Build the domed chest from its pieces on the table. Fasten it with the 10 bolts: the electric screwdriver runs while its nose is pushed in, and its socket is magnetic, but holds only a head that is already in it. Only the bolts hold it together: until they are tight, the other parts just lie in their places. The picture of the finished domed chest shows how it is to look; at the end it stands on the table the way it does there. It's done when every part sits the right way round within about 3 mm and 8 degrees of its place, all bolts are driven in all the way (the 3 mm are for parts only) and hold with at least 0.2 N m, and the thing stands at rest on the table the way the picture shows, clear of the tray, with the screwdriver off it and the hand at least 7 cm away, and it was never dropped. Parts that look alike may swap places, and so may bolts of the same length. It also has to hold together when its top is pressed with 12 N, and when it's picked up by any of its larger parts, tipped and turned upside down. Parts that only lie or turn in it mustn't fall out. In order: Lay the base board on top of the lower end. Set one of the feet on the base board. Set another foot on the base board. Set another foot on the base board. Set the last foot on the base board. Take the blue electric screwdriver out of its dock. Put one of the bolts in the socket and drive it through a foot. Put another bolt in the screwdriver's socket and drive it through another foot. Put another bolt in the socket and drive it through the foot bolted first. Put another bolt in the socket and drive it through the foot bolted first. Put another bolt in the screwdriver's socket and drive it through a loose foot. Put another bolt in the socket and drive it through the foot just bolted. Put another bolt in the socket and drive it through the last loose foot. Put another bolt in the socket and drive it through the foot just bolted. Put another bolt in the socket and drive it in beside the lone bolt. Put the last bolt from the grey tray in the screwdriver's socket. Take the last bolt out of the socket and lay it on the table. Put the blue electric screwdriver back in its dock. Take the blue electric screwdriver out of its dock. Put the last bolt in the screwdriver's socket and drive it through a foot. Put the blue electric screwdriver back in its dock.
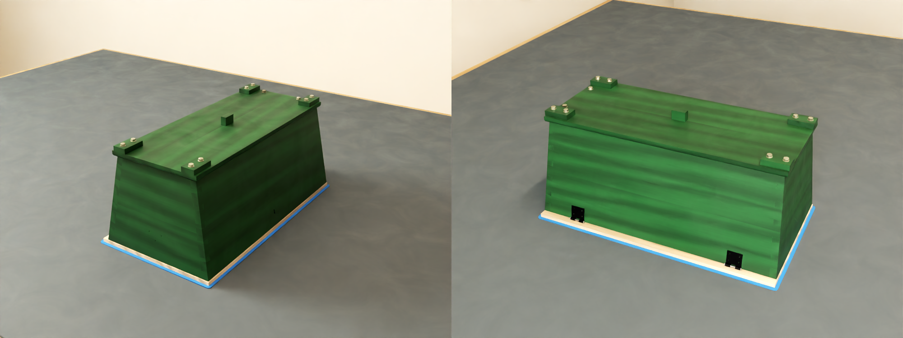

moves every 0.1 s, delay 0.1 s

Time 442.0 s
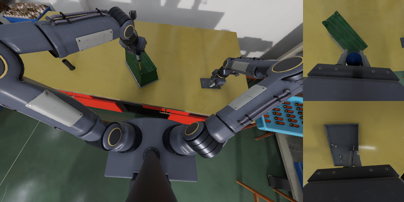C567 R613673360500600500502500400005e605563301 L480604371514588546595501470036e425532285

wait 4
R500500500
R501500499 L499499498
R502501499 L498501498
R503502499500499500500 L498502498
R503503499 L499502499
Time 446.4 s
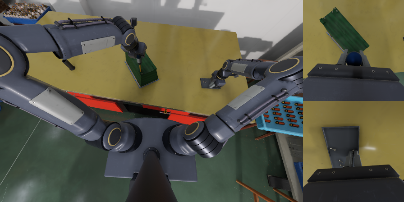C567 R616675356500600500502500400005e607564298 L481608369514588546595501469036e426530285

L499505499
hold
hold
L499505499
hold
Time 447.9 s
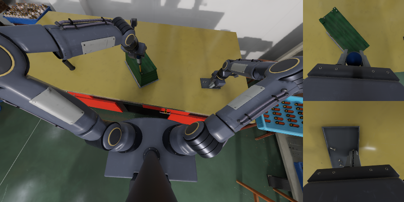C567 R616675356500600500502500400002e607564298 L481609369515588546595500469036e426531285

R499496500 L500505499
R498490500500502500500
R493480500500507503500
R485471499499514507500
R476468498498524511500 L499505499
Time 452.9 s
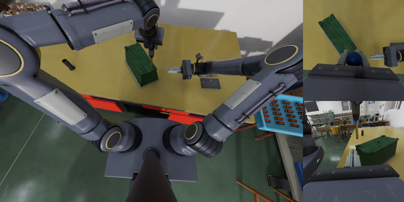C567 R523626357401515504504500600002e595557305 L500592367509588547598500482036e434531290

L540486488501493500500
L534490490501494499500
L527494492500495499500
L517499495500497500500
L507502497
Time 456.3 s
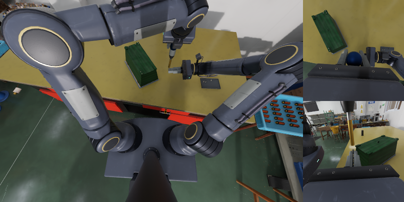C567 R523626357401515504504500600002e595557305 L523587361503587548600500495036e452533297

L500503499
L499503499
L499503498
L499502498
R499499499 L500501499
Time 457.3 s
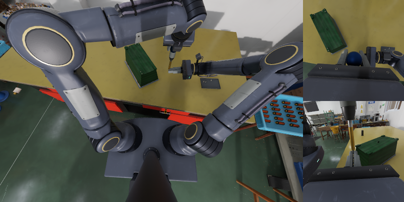C567 R523626357401515504504500600002e595557305 L524590361503587548600500495036e452533298

L499499498
L500499499
hold
L499499499
L498500499
L498500499
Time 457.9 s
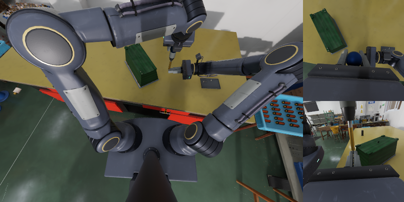C567 R523626357401515504504500600002e595557305 L524590361503587548600500495036e452533298

L498501498
L499502498
L499504499
L499505499
L498505499
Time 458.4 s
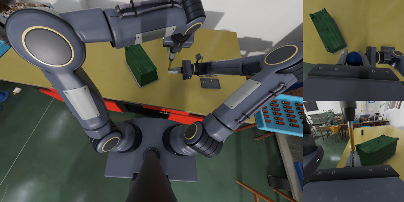C567 R523626357401516504505500600002e595557306 L524591361503587549600500495036e452533297

L498504499
L498504499500499500500
L499502499
L500500499
L499498499
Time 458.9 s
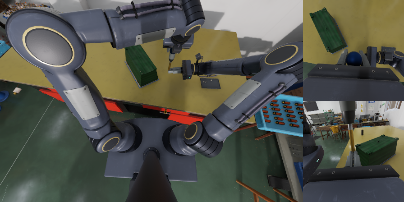C567 R523626357401516504504500600001e594557305 L524592361502587549600500496036e452533297

L499498499
L499498499
hold
hold
hold
L499498499
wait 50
R499499499500500500514
R499500499500500500508
hold
hold
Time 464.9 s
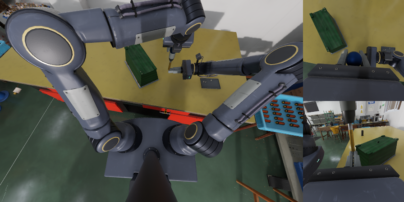C567 R523626357401515504505500600002e595557306 L524591361503587548600500496036e452533297

L499498499
hold
hold
R503498499501500500500
R511497499 L498498499
R523498499506499497500 L495498503500502500500
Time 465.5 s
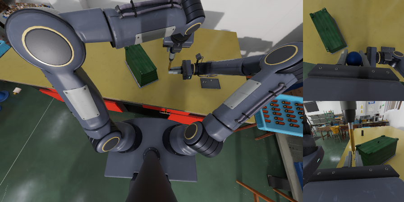C567 R524626357401515504504500600009e595557305 L524591361503587549600499496036e452533297

R533501499514497494500 L490499508500504500500
R537506500524494490500 L482502515500507500500
R536511502532491486500 L475506523500510500500
R533514504537488484500 L471511528500511500500
R529515505539485483500 L471515527500511500500
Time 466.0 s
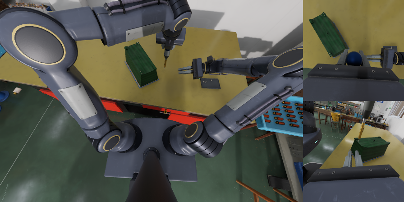C567 R541628358404528504494466594009e598556301 L516593368507587548599500485035e446533299

R527516505539482483500 L475517523501510500500
R525515505538480483500 L481517516501507500500
R526516505537478483500 L488514509500504500500
R527516504536476483500 L494510503
R527516504534474483500 L498504499
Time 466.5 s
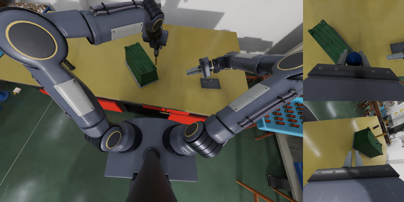C567 R557637361416554502451423540009e600556298 L505602379514587547595500470036e438535302

R526514504533472483500
R526514505531470483500
R527515505529468483500 L499499499
R527515505526467483500
R527514504525465483500
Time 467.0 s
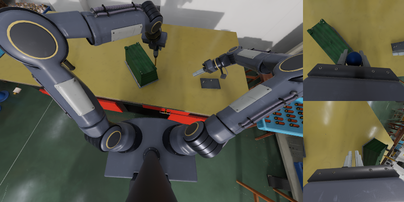C567 R572646364436577502429441461009e602557298 L505604379515587546595500470036e438536302

R527513504523463484500
R528513503520462484500
R527513504518462484500
R527513504516461484500
R527513504513460484500
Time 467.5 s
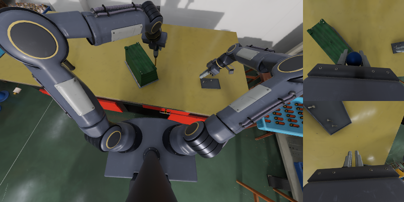C567 R587654367461592500469487406009e603560299 L505604379514587546595500470036e438536302

R527514505511458483500
R526516506508458484500
R527519506506458485500
R523523504504464487500
R517526502503473490500
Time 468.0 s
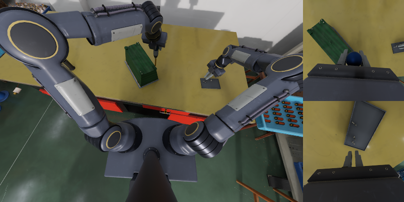C567 R602663370490599499544503410009e604564303 L505604379514587546595500470036e438536302

R509522500501485494500
R503516499500494497500
R500508499501498499500e503507502
hold
R499499499
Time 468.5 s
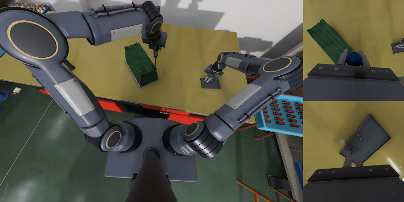C567 R608673371500600500567500426009e605570306 L505604379514587546595500470036e438536302

hold
hold
hold
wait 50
R500499499
R501499500 L499500498
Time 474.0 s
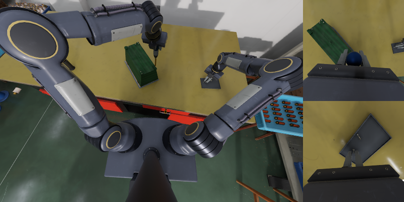C567 R608673371500600500567500426009e606570306 L505604379514587546595500470036e438536302

R502500501 L499501497
R503501502 L498502497
R503502502 L498502498
R502503502 L499501500
R500504500 L500501500
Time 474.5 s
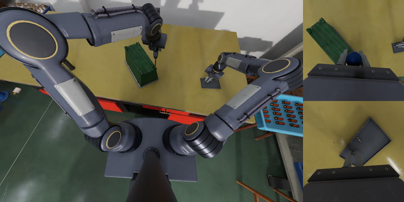C567 R609674372500600500567500426009e606571307 L505605379514587546595500470036e438536302

R499504499 L500501500
R499503499
L499500499
L499500500
L498500500
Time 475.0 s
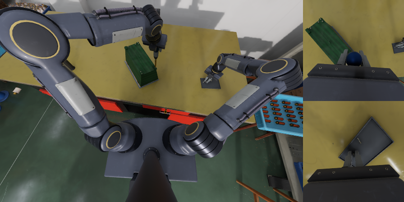C567 R609676372500600500567500426009e606573308 L505606379515587546595500470036e439536302

L498500499
L499500498
hold
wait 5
L499500499
hold
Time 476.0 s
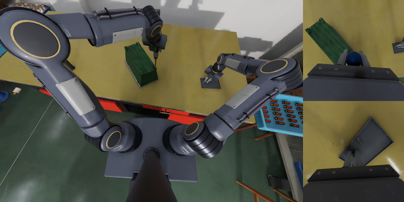C567 R609676372500600500567500426009e606572308 L505607379514587547595500470036e439536303

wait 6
L499499498
L499498498
L499497499
L499495499
L499495499
hold
